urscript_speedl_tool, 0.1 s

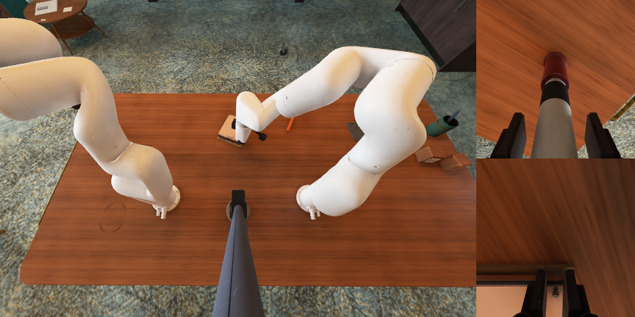R 24 729 443, -3 100 1, -40 -1 -92, 15. L -671 588 540, 0 100 0, -85 0 -53, 52. Camera 786, 0 91 42, 100 0 0

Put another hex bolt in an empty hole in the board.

speedl(in_tool([0.000, 0.000, 0.000, 0.00, 0.00, 0.00]), a=5) # right
rq_move(205) # right
speedl(in_tool([0.000, 0.000, 0.000, 0.00, 0.00, 0.00]), a=5) # left
rq_move(109) # left
